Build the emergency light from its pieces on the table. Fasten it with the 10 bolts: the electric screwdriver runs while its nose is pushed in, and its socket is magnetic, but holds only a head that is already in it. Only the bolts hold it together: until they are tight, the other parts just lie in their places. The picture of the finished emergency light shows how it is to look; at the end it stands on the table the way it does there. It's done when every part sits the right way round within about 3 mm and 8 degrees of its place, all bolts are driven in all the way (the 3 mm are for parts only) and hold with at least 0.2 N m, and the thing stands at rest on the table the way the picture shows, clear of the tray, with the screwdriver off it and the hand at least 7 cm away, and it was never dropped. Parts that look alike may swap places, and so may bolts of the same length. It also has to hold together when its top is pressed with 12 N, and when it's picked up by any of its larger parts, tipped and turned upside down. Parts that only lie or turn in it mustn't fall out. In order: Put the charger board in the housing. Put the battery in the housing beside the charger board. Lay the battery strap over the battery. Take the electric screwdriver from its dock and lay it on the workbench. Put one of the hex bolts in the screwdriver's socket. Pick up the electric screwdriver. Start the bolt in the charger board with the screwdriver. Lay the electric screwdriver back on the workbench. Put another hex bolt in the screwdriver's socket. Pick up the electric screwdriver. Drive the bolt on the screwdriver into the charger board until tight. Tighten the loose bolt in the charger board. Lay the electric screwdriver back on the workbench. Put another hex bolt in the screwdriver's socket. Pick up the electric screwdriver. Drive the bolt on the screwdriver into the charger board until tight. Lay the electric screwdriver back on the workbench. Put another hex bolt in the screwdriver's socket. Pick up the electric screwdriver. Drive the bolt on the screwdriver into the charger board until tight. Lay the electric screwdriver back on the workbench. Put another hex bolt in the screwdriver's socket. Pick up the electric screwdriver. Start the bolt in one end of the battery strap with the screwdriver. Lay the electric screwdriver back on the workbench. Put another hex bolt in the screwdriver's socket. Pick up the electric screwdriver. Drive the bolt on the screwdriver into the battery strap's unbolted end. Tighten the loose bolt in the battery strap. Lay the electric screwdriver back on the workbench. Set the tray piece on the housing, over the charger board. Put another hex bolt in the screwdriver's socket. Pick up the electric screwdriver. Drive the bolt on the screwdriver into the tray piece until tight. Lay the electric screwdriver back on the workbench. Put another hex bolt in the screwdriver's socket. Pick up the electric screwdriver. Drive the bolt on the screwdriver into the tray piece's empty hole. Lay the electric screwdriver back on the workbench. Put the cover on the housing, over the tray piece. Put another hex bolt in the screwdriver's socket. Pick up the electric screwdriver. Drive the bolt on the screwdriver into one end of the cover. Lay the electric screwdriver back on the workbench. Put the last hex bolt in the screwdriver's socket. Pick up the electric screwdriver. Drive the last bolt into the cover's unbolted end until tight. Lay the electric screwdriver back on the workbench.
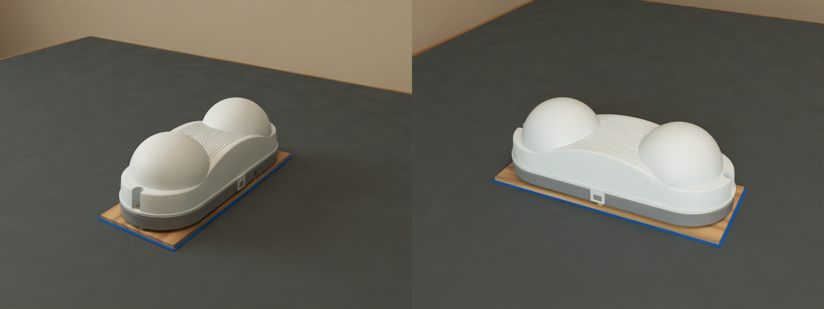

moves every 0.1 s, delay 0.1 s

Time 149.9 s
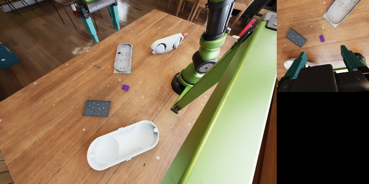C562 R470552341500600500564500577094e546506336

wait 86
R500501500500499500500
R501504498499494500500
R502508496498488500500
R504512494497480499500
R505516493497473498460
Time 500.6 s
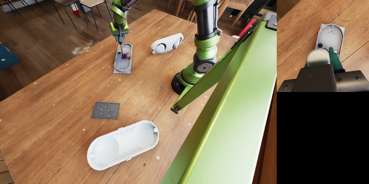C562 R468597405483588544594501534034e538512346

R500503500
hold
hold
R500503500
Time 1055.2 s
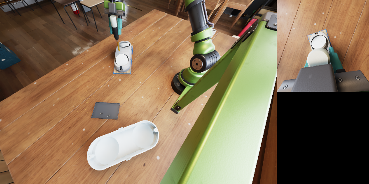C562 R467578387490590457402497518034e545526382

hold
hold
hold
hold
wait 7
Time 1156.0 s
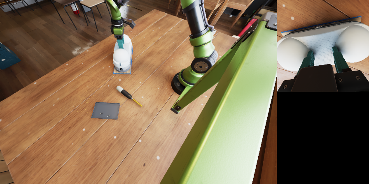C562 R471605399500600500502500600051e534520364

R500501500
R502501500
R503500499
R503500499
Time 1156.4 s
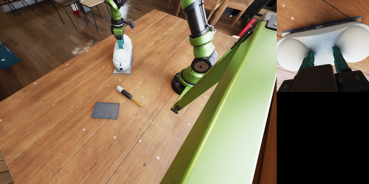C562 R471606399500600500502500600051e534520364

hold
R499500500
R497501500
R497501501
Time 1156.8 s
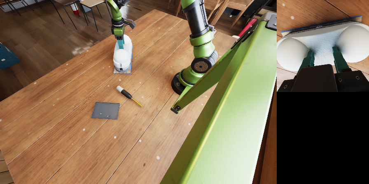C562 R471606399500600500502500600051e534520363

hold
R501500500
R503500500
hold
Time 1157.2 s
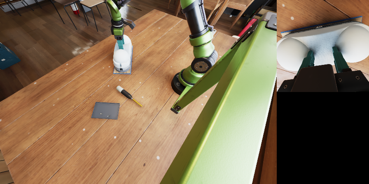C562 R471606399500600500502500600051e534520364

R501500501
R500502501
R500504501
R500504500
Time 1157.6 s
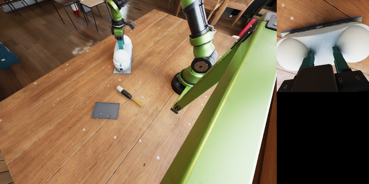C562 R471607399500600500503500600051e534520364

R500504500
R500505500
R500505500
R500506500
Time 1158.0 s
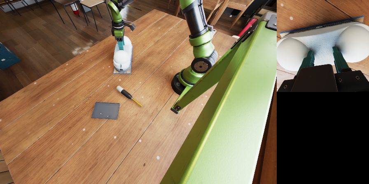C562 R471609399500600499503501600051e533521364

R500505500
R500504500
R501504500
R501505500
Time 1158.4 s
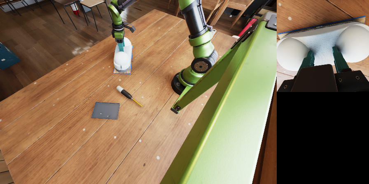C562 R471611399500600500502500600051e533521365

R501506500
hold
R501506500
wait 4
R500506500
R499506500
R499506501
hold
R501505501
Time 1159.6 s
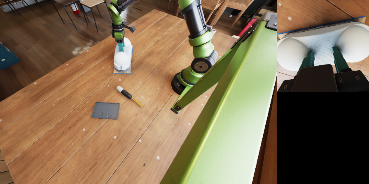C562 R471611399500600500502500600051e533522365

R503505501
hold
R503506500
R502506499
R501506499
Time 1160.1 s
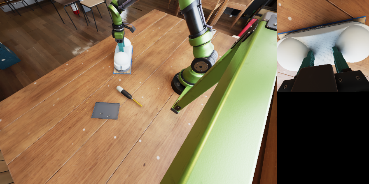C562 R471611399500600500502500600051e533522365

hold
hold
R501505500
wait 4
R501505500500500500490
R501505500500500500490
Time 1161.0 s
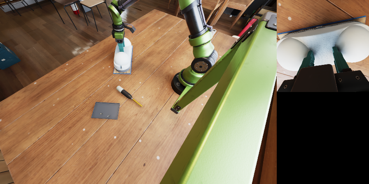C562 R471611399500600500503500600051e533521365

R500505500500500499490
hold
R500503500501500500496
hold
